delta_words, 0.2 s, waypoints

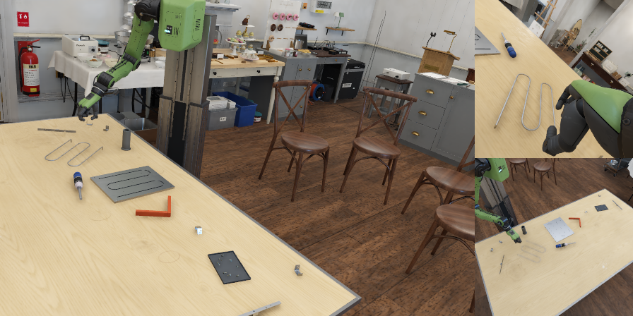R -619 771 1942, -5 100 -4, -54 -7 -84, 22, tips 16 21 106, 17 73 107, 6 44 75, -10 40 66. Base. Camera 1657, 6 40 91, 99 -15 0

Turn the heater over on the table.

R down 30 near 1 tipaway 0 close 1t500500500i499500500m500500500r500500500 B500500500
